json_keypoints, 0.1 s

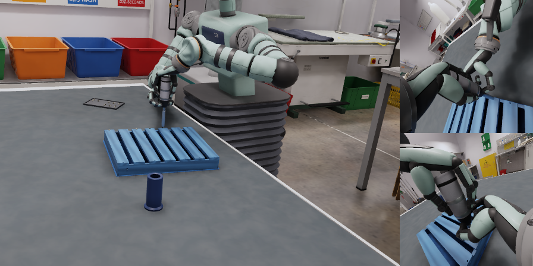R 431 251 124, -16 90 -40, 98 18 0, 10, tips 14 23 90, 14 55 92, 5 36 55. L 433 241 164, 3 -3 -100, -65 76 -4, 25, tips 13 -17 104, 20 -55 105, 5 -56 106. Base. Camera 1025 1567 567, -46 -82 -35, -88 46 9
{"right": {"points": [450.4, 142.8, 172.2, 416.2, 248.2, 123.8, 445.9, 253.5, 123.8], "thumb": [13.8, 22.9, 90.1], "index": [14.5, 54.7, 91.7], "middle": [5.4, 36.5, 55.1]}, "left": {"points": [429.2, 244.7, 283.9, 418.0, 258.5, 163.1, 447.3, 223.9, 164.9], "thumb": [13.2, -17.4, 104.5], "index": [20.0, -55.0, 105.5], "middle": [5.0, -55.9, 105.6]}, "base": [0.0, 0.0, 0.000]}

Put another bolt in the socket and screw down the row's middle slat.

{"right": {"points": [450.0, 142.6, 172.8, 421.0, 249.0, 124.3, 440.7, 252.5, 124.3], "thumb": [15.1, 35.2, 84.9], "index": [17.3, 39.7, 84.3], "middle": [5.4, 37.5, 52.9]}, "left": {"points": [428.9, 245.2, 283.2, 424.8, 250.7, 162.9, 440.1, 232.7, 163.8], "thumb": [14.2, -27.5, 102.4], "index": [19.0, -50.0, 103.5], "middle": [5.0, -50.9, 103.6]}, "base": [0.0, -0.2, 0.000]}
